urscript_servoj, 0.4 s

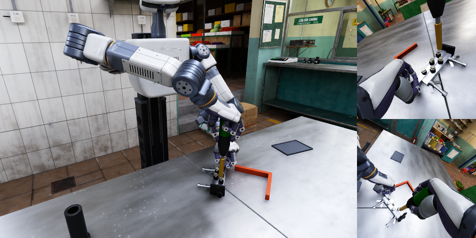R joints 106 31 -118 79 -41 44 142, 608 -75 199, -11 9 -99, 41 91 3, 27, tips 15 26 124, 24 67 125, 6 71 126, -10 43 56, -22 42 51. L joints 32 18 -58 106 3 -85 84, 524 13 13, 10 -26 -96, -95 -31 -1, 0, tips 18 -42 103, 20 -52 105, 7 -45 63, -10 -43 56, -22 -41 51. Torso joints 657. Camera 1041 -486 474, -81 48 -35, 51 86 -2
servoj([1.8440, 0.5440, -2.0629, 1.3786, -0.7211, 0.7663, 2.4770]) # right
rq_move(183) # right
set_thumb([0.015, 0.026, 0.124]) # right
set_index([0.024, 0.067, 0.125]) # right
set_middle([0.006, 0.071, 0.126]) # right
set_ring([-0.010, 0.043, 0.056]) # right
set_little([-0.022, 0.042, 0.051]) # right
servoj([0.5550, 0.3227, -1.0123, 1.8433, 0.0488, -1.4791, 1.4574]) # left
rq_move(255) # left
set_thumb([0.018, -0.042, 0.103]) # left
set_index([0.020, -0.052, 0.105]) # left
set_middle([0.007, -0.045, 0.063]) # left
set_ring([-0.010, -0.043, 0.056]) # left
set_little([-0.022, -0.041, 0.051]) # left
set_torso([0.657])

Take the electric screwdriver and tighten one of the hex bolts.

servoj([1.7672, 0.5228, -1.9712, 1.2628, -0.6666, 0.9222, 2.2666]) # right
rq_move(222) # right
set_thumb([0.017, 0.050, 0.116]) # right
set_index([0.022, 0.056, 0.122]) # right
set_middle([0.006, 0.057, 0.121]) # right
set_ring([-0.010, 0.044, 0.055]) # right
set_little([-0.021, 0.041, 0.052]) # right
servoj([0.5448, 0.3209, -1.0213, 1.8107, 0.0470, -1.4562, 1.4599]) # left
set_thumb([0.018, -0.046, 0.103]) # left
set_index([0.020, -0.047, 0.105]) # left
set_little([-0.021, -0.041, 0.051]) # left
